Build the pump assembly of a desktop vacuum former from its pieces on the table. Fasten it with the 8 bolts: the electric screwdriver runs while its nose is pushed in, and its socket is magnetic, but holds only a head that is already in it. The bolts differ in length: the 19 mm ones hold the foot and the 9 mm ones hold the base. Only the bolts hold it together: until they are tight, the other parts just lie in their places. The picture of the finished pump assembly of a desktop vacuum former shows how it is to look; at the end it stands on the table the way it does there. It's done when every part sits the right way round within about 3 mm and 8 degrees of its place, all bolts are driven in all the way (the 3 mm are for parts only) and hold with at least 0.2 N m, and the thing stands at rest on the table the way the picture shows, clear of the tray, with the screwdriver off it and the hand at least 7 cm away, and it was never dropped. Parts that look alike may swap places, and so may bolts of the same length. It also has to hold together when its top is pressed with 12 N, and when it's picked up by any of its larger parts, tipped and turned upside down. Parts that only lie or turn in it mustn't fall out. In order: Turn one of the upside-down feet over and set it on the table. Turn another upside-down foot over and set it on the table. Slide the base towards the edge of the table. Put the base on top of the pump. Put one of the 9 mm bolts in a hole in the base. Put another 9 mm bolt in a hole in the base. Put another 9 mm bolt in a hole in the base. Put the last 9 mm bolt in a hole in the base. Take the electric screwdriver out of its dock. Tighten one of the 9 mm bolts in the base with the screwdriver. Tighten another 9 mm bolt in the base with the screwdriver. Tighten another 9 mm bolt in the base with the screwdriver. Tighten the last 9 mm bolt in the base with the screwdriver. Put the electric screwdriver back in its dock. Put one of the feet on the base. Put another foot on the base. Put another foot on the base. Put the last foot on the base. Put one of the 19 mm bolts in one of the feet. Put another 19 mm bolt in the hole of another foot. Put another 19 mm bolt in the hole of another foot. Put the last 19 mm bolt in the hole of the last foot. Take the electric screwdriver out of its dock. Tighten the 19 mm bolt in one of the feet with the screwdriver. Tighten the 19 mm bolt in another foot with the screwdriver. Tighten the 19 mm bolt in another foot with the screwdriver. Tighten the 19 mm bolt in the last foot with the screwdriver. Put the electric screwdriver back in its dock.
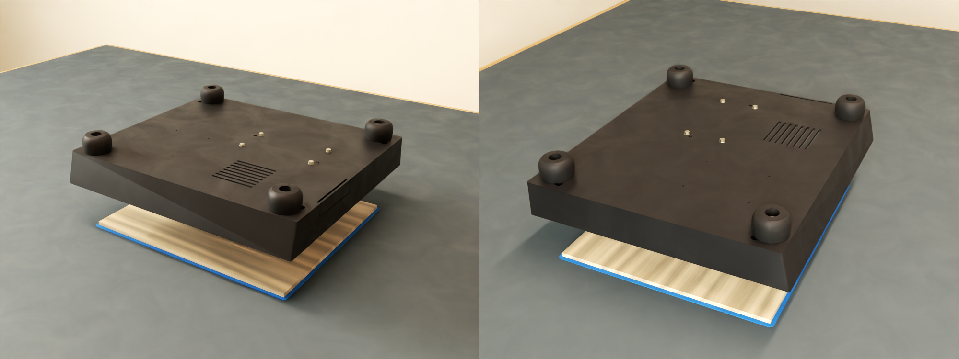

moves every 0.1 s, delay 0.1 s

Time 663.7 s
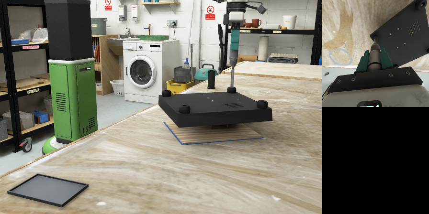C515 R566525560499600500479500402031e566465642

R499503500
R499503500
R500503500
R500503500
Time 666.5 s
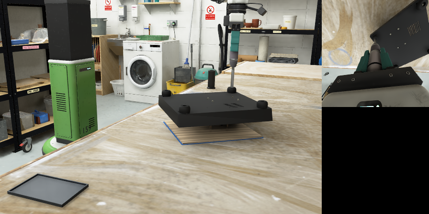C515 R566526560498600500479500402031e565465642

hold
hold
hold
R500503501
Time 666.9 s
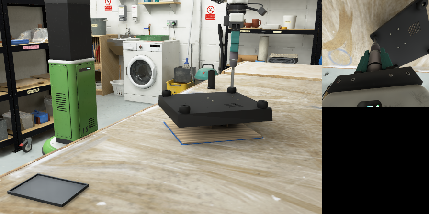C515 R566526560498600500479500402031e565466642

hold
hold
R500503500
hold
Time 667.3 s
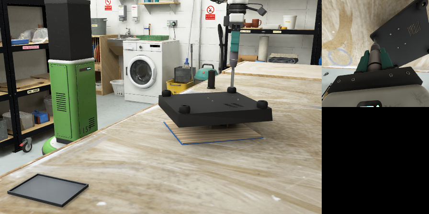C515 R566526560498600500479499402031e565466642

hold
R499503500
R499504501e500498500
hold
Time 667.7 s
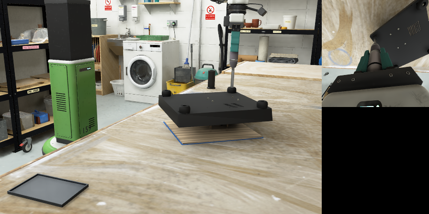C515 R566526560498600500479500402031e565465642

hold
hold
hold
hold
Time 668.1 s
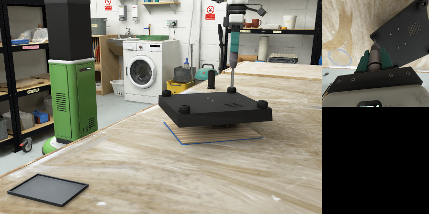C515 R566526560498600500479499402031e565465642

hold
hold
hold
hold
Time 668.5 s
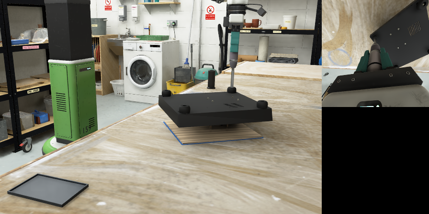C515 R566526560498600500479499402031e565465642

hold
hold
R499503500
hold
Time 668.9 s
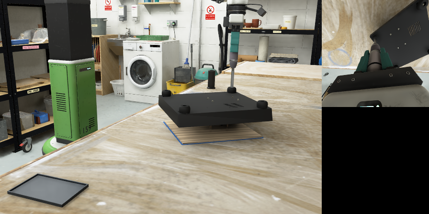C515 R566527560498600500479499402031e565465642

hold
R500503501
hold
hold
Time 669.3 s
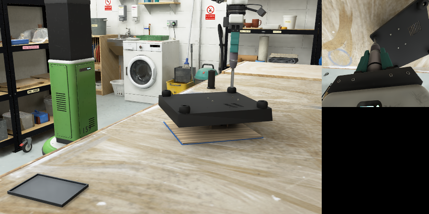C515 R566527560499600500479500402031e565465642

hold
hold
hold
hold
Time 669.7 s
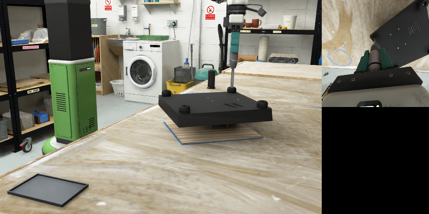C515 R566527560498600500479500402031e565465642

R500503500
hold
hold
hold
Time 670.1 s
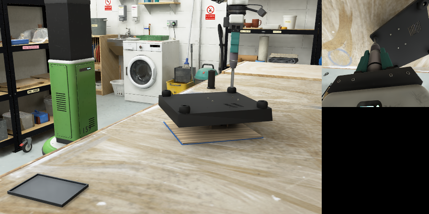C515 R566527560498600500479500402031e565465642

hold
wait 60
R500501501
R499494500
R499488504500499501500
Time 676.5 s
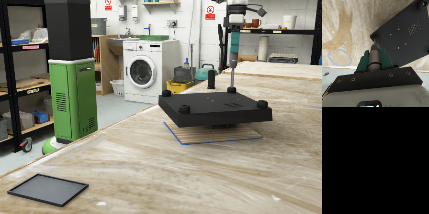C515 R566527560498600500479500402031e565465642

R500483514501495504500
R501484529502489508500
R503493542502481512500
R504502552500475514500e481512551
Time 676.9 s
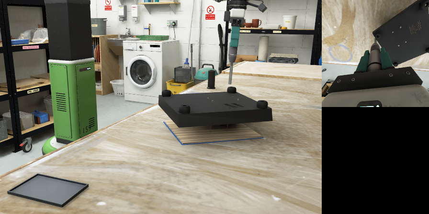C515 R566521568491600501490500400031e563465652

R504506560499473513500
R503507564498473512500
R500506567498473511500
R498505569497473510500e450513559
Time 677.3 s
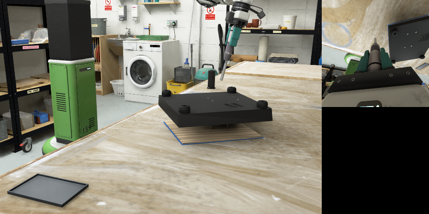C515 R568524593474596491530499405031e548472678

R497504570497473508500
R497505571497473506500
R495504570497474504500e438506544
R493503569498474502500
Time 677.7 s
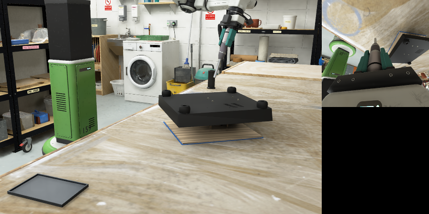C515 R567526623470592475564500424031e523477699

R491502567499474501500
R489501564500474501500
R490499560502475500500e446496518
R492498557503475499500
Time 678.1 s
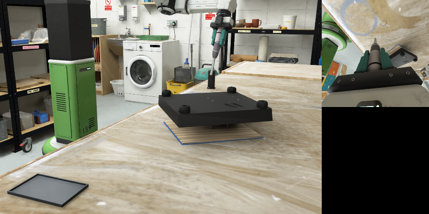C515 R563527651481591464588500453031e497477710

R493498554504476499500
R493499551505477499500
R495497547507477499500e470490507
R498496545509477499500
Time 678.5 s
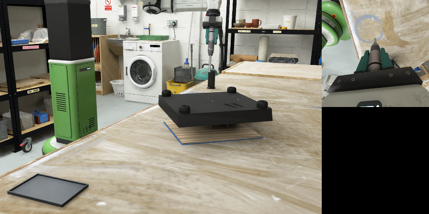C515 R559527673495594466599500487031e481475713

R501495542510479500500
R503495540511480501500
R507495538512481502500
R511494537512484502500e510481506
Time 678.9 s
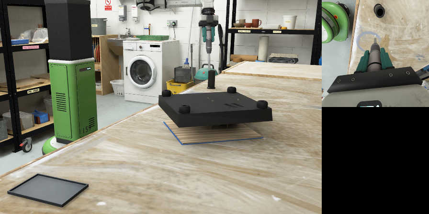C515 R560525691504598480598500518031e477470715

R515495533512490503500
R515497528510495503500
R512500518507498502500
R506502510504499501500
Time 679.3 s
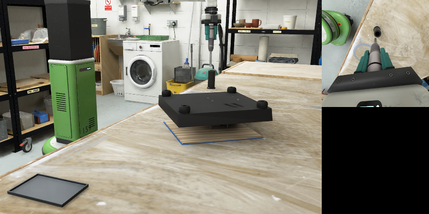C515 R566524704501600496595500531031e484464716

R502502504
hold
hold
hold
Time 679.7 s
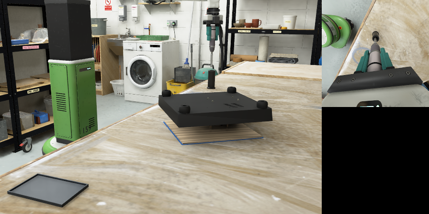C515 R567525706501600498595500531031e485464716

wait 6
R500503499
R501510498
R502519498
R502527498
